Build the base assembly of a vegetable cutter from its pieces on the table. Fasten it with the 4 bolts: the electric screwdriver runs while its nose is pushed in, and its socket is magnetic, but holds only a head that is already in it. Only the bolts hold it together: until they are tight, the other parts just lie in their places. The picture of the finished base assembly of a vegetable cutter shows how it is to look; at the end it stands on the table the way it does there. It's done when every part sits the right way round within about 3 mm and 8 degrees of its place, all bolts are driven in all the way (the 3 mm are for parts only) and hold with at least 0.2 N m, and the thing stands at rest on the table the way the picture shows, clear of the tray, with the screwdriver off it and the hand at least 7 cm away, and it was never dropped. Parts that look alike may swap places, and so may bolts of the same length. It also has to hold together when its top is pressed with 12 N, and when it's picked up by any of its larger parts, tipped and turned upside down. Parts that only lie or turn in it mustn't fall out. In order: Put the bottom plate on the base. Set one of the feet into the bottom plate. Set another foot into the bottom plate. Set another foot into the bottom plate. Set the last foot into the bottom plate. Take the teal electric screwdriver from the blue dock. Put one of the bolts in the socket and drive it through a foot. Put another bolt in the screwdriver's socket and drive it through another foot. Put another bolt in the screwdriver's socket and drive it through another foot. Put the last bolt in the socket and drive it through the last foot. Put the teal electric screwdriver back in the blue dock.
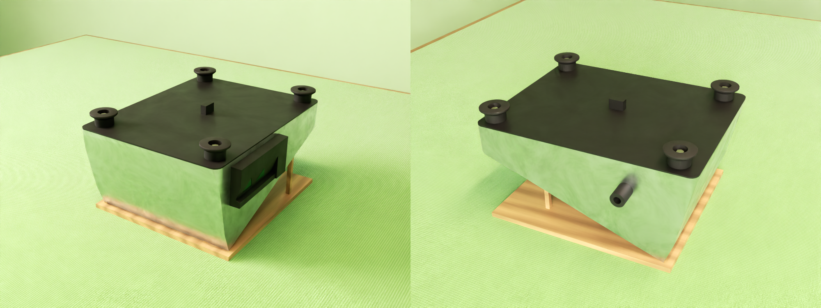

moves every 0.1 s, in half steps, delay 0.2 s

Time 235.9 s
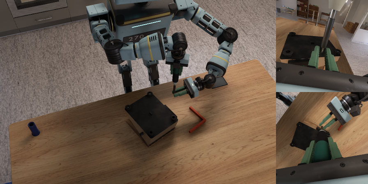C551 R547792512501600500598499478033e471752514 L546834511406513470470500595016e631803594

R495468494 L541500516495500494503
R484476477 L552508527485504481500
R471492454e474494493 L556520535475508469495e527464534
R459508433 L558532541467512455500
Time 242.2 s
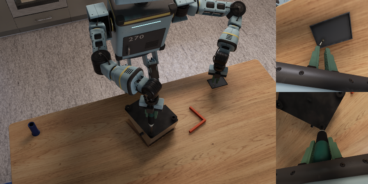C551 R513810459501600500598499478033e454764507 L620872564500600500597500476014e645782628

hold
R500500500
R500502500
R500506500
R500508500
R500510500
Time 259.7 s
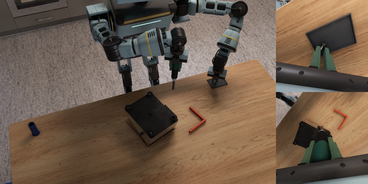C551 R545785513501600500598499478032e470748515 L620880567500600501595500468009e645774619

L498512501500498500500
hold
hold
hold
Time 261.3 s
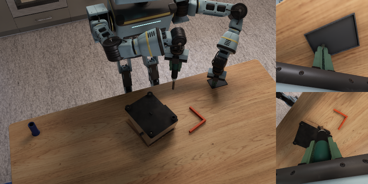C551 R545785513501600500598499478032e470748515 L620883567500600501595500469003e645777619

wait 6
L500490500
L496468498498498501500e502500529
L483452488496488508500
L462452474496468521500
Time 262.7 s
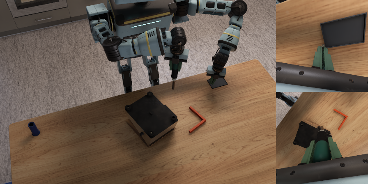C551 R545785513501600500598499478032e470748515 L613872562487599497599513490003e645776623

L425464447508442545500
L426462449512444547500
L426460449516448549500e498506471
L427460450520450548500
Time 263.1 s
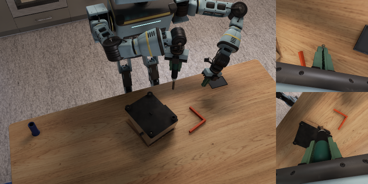C551 R545785513501600500598499478032e470748515 L596864550459590488584543533003e645778619

L429458449524452550500
L429458449525456551500
L427460450529460553500
L429458449532462554500
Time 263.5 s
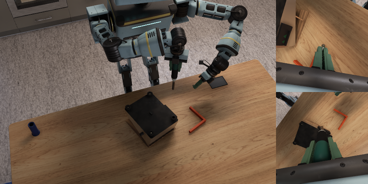C551 R545785513501600500598499478032e470749514 L580855539435573480545559567003e644780613

L430458451535466554500
L430458451538470554500e481532459
L432458452541474555500
L434458453539480553500
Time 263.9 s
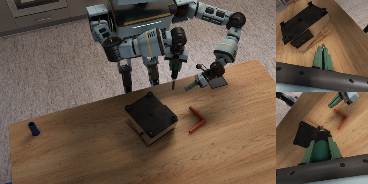C551 R545785513501600500598499478032e470749514 L564846528417549474501548588003e641786605

L442466459534484547500
L458472470526490536500
L472480481517494525500
L480488488511496517500
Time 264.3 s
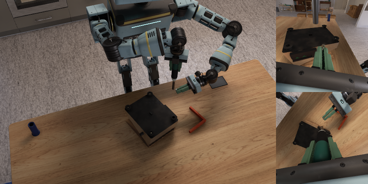C551 R545785513501600500598499478032e470749514 L550837518407523471473514595003e636795596

L488492492507498509500
L493498498504500505500
hold
L501500502
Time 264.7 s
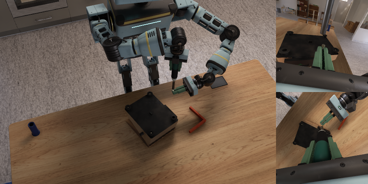C551 R545785513501600500598499478032e470749514 L545834515406513470469500595003e633798593

hold
hold
hold
hold
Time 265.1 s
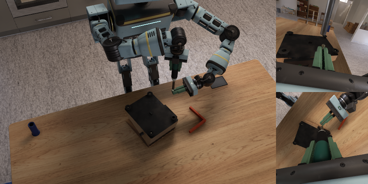C551 R545785513501600500598499478032e470749514 L545834515406513470469500595003e633799593

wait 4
R500500503
R501508507
R502516512
R500518510
R501516507
R500514503
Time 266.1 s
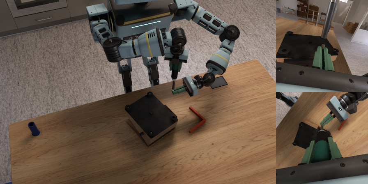C551 R545787514501600500598499478032e470750514 L545834515406513470469500595003e633799593

R501512502
R500508500
R501508502
R500510500
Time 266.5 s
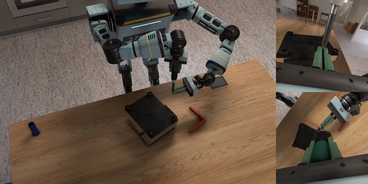C551 R545791515501600500598499478032e470752513 L545834515406513470469500595003e633799593

R500512500
R500514500
R500514500
hold
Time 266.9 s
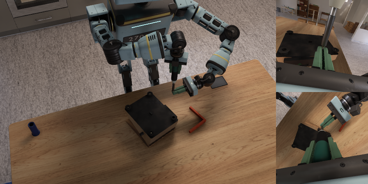C551 R546792515501600500598499478032e470752513 L545835515406514470469500595003e633799593

R500508500
R501506502
hold
R504504502
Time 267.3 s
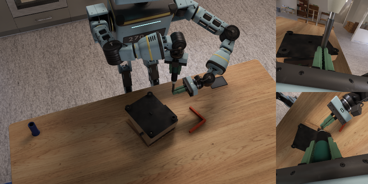C551 R546793515501600500598499478032e470753513 L545835515406514470470500595003e633799593

R503502500500500500500
R501498502
R500494500
R500492500
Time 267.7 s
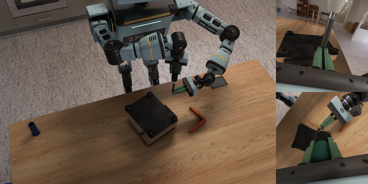C551 R546793515500600500598500479032e470753513 L545835515406513470470500595004e633799593

R500494500
hold
R501496502
hold
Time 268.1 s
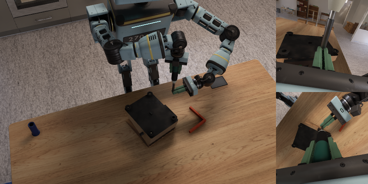C551 R546792515500600500598500479032e471752514 L545834515406513470470500595003e633799593

hold
R500496500 L500502500502500499514
L500502500502500499513
hold
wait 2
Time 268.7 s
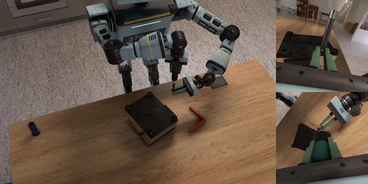C551 R546792515500600500598499479032e470752514 L545834515406513470470499595016e633798593

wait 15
R500482500 L515498506
R499466496 L533496512500500497500e515482519
R501476476 L549490517503500490500
R500502449 L556486519507500479500
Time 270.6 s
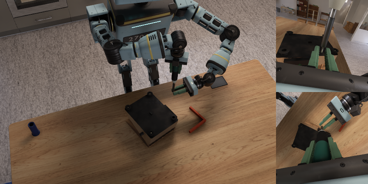C551 R546791515500600500598500478032e471752514 L546834515406513470470499595016e633798594

R499526424 L567480523511500463500
R499538412e506518498 L580470526517502448500e530406538
R499542412 L589466529521502440500e522416541
R500540416 L590468530522500437500
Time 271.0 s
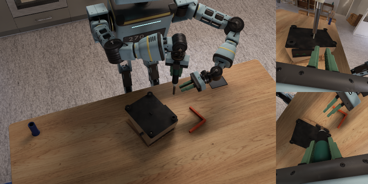C551 R546790505500600500598500479032e471753514 L559831519409530471469500595016e639786600

R501532433 L593466531520500435500
R501522453 L595464529520500435500
R502512473 L598462530522500437500
R500506484 L597462533522500437500
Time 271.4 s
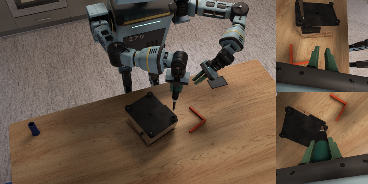C551 R545799487500600500598500478032e474757514 L578824526432570478469500595016e643768608

R501502492 L596462531522500437500e489446496
R500498497e500498500 L589462529520500441500
L570468521515500455500e490460490
L548488518514500469500
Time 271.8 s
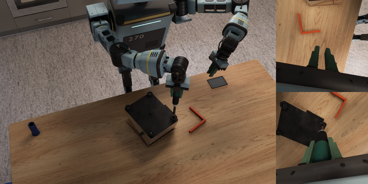C551 R546801483500600499598499479032e477757515 L602814533477597491469501595016e641754610

L531476506505502478500
L517496509507502487500
L510496503
L504498499500500497500
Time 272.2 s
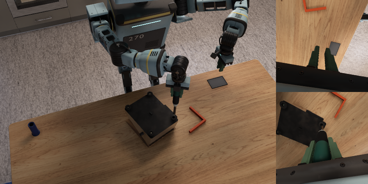C551 R546801482500600499598499478032e476757515 L611810536497600498469501595016e640750609

L500500500
hold
hold
hold
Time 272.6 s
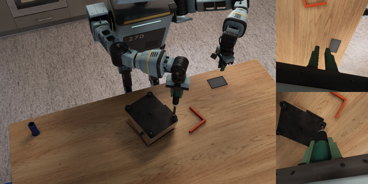C551 R546801483500600499598500479032e476758515 L613810536500600500469500595016e640750608

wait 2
R500500500
R500504500
R498508501
R498508501
R500508500
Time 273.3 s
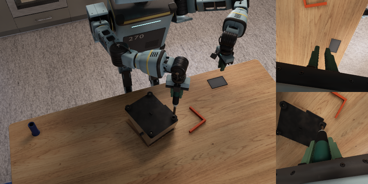C551 R546802483500600500598500479032e476758515 L612810536500600500469501595016e640750608

R500510500
R500510500
R497508500
R498506501
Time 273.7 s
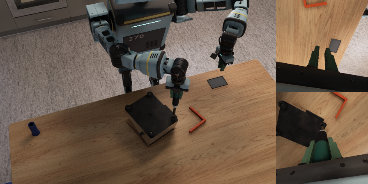C551 R546804483500600499598500479032e476759514 L612810536500600500469501595016e640750608

R500506500
R500504500
R500502500
R501502502
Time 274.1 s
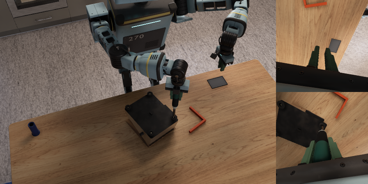C551 R545807483500600499598500479032e475761514 L612810536500600500469501595016e640750608

R500502503
R498502501
R499502498
R502504499
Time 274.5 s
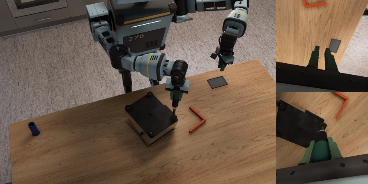C551 R545808483500600499598500479032e475761514 L612810536500600500469501595016e640750608

hold
R501502502
R500502500
R500504500
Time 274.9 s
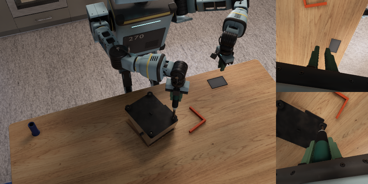C551 R546809483500600500598500479032e476762514 L612810536500600500469501595016e640750608

R500502500
R498502501
R498502501
R498504501
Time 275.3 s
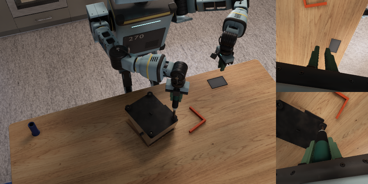C551 R546810483500600499598500479032e475762514 L612810536500600500469501595016e640750608

R500502500
R500502500
R500498500
hold
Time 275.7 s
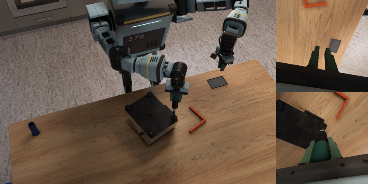C551 R545811483501600499598499478032e475763514 L612810536500600500469501595016e640750608

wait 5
R500500500
R500504500
R500508500
R500512500
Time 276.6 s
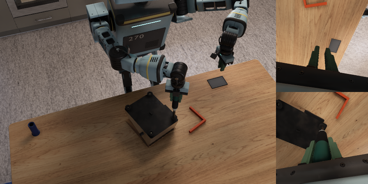C551 R545811483500600499598499479032e475763514 L612810536500600500469501595016e640750608

hold
R500510500
hold
hold
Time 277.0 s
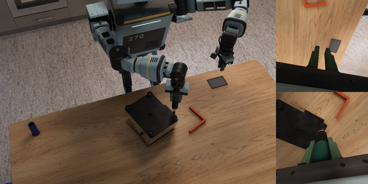C551 R546811483500600499598499479032e475763514 L612810536500600500469501595016e640750608

hold
hold
hold
R499508498
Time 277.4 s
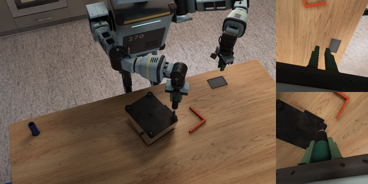C551 R546812483500600499598499479032e475764514 L612810536500600500469501595016e640750608

hold
hold
R500508500
hold
